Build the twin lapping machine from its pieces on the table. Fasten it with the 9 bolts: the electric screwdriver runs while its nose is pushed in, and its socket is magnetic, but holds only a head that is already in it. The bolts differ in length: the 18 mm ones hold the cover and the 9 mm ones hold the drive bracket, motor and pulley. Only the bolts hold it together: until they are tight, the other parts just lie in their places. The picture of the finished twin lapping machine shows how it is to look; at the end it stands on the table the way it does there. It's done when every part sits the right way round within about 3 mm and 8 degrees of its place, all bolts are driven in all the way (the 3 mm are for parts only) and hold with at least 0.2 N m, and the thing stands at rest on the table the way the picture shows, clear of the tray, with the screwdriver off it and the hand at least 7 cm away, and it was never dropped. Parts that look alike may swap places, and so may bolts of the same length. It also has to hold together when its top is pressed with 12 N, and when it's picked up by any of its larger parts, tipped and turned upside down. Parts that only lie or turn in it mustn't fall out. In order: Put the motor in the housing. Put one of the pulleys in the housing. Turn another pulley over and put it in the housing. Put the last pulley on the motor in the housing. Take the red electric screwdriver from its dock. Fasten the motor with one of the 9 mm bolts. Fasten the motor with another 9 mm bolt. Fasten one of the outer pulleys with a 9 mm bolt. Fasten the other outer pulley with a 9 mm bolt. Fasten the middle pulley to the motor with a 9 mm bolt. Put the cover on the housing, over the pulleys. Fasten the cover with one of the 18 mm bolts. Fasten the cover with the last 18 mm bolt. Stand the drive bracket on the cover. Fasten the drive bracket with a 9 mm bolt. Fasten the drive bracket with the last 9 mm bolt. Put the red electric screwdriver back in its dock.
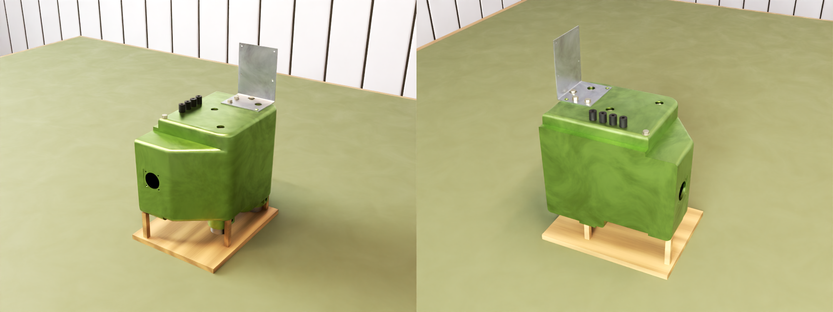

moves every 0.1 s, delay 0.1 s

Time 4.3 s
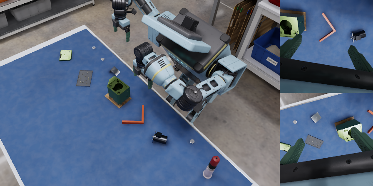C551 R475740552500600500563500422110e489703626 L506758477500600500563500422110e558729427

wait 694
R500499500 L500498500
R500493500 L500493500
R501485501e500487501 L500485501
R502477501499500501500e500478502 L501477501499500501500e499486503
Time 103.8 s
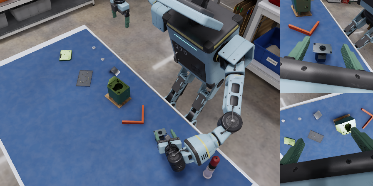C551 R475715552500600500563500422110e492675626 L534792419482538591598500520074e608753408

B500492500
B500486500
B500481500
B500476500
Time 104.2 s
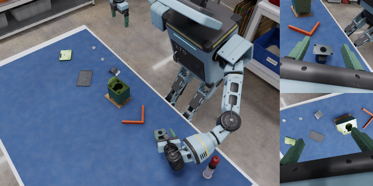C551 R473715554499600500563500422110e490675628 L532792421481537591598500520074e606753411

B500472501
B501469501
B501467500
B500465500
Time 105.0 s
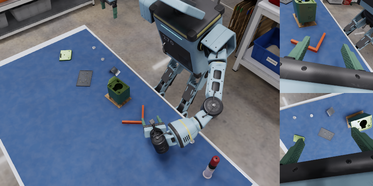C551 R456715575500600500563500422110e473675649 L515792443481538591598500520074e589753432

B500470500
B500473500
B501477500
B501481501
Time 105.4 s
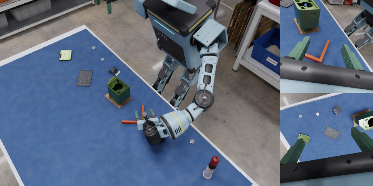C551 R447715586500600500563500422110e464675659 L506792453481538591598500520074e581753442

B500487501
B500493500
hold
hold
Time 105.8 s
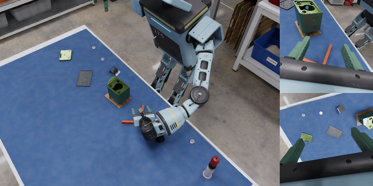C551 R443715590500600500563500422110e460675664 L502792458481538591598500520074e577753447

hold
hold
hold
hold
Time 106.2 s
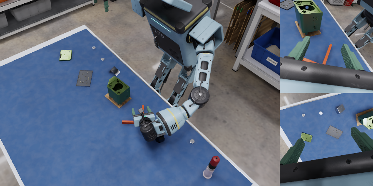C551 R443715590500600500563500422110e460675664 L503792457481538591598500520074e577753447

hold
hold
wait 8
L501500500499500500503
L502501498498499499500
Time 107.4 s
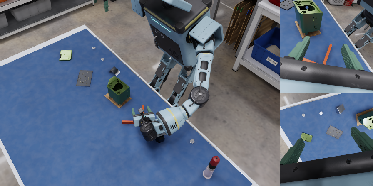C551 R443715590500600500563500422110e460675664 L503792457481538591598500520075e577753447

L504503496495498498490
L507505493491497496500
L510506490488496494491
L513507488486494493500
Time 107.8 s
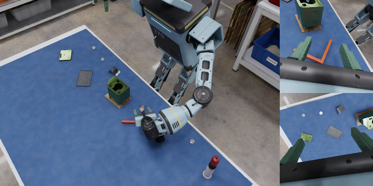C551 R443715590500600500563500422110e460675664 L504794456480545587597499523067e580752446

L513507486485494493493
L513506486484494493500
L513506486484494493494
L514506486484494493500
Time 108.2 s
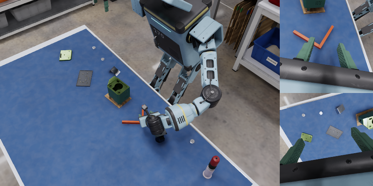C551 R443715590500600500563500422110e460675664 L511797450479567571594494533048e589747443

L514507486484494493493
L514507486484494493500
L514506486484495493494
L515506486485495493500
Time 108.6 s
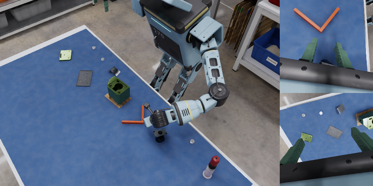C551 R443715590500600500563500422110e460675664 L517800444482584551590493543035e597742442

L515505486485494493495
L515505486484494493500
L514505487484494493500
L514505486484494492500
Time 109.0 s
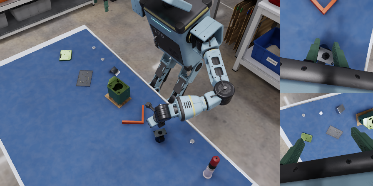C551 R443715590500600500563500422110e460675664 L523802438488595529585495552030e603738442

L514505486485494493500
L514504487486495493500e505493500
L513504489487496494503
L508502492491497496500
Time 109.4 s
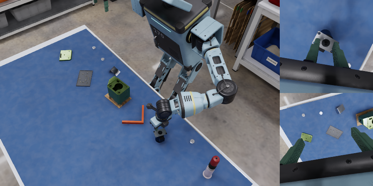C551 R443715590500600500563500422110e460675664 L529804432497600507580498559030e606736442

L506502496495498497496
L502500498
L501500499499500500500
hold
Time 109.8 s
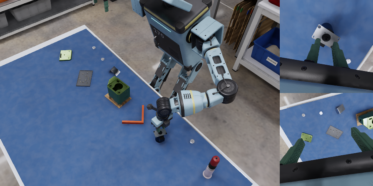C551 R443715590500600500563500422110e460675664 L531805430500600500579500561028e606735442

L500500500
hold
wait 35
L500501500500500500503
L500502501
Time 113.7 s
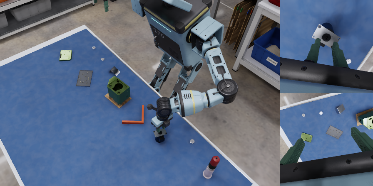C551 R443715590500600500563500422110e460675664 L531805430500600500579500561028e606735442

L500504501500500500493
L500505501
L500505500500499500494
L500505500
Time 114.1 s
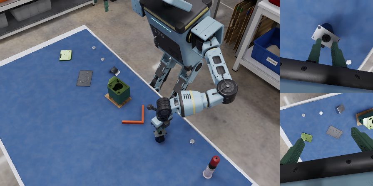C551 R443715590500600500563500422110e460675664 L531806430500600500579500561024e606735442

L500505500
L500505500501500500500
L500505500501500500496
L500505500
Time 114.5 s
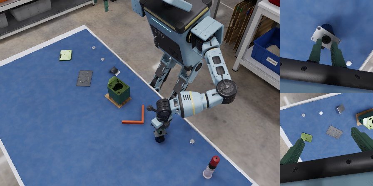C551 R443715590500600500563500422110e460675664 L531808430500600500578500562022e606736442

L500505500
L499506500
L499506500
L500505500
